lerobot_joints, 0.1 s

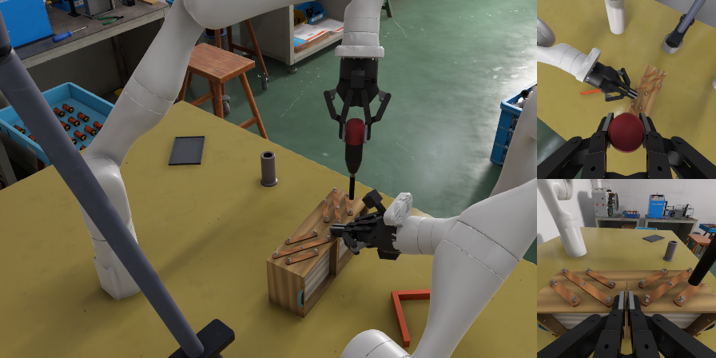R joints -10 50 -17 121 -76 58 -13, 388 -31 144, -13 92 -37, 99 14 0, 4. L joints 25 40 0 50 -26 105 -61, 464 2 341, -41 -27 -87, -55 84 0, 35. Camera -348 -544 945, 57 56 -60, 68 -73 -4
{"right_j1.pos": -9.9, "right_j2.pos": 50.0, "right_j3.pos": -16.5, "right_j4.pos": 121.4, "right_j5.pos": -75.9, "right_j6.pos": 57.9, "right_j7.pos": -13.1, "right_grip.pos": 4, "left_j1.pos": 24.6, "left_j2.pos": 39.9, "left_j3.pos": 0.3, "left_j4.pos": 50.0, "left_j5.pos": -25.9, "left_j6.pos": 105.4, "left_j7.pos": -61.2, "left_grip.pos": 41}

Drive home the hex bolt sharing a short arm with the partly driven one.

{"right_j1.pos": -9.7, "right_j2.pos": 50.1, "right_j3.pos": -16.3, "right_j4.pos": 121.5, "right_j5.pos": -75.9, "right_j6.pos": 57.4, "right_j7.pos": -13.0, "right_grip.pos": 8, "left_j1.pos": 24.6, "left_j2.pos": 39.8, "left_j3.pos": 0.3, "left_j4.pos": 51.1, "left_j5.pos": -25.7, "left_j6.pos": 104.5, "left_j7.pos": -60.7, "left_grip.pos": 24}
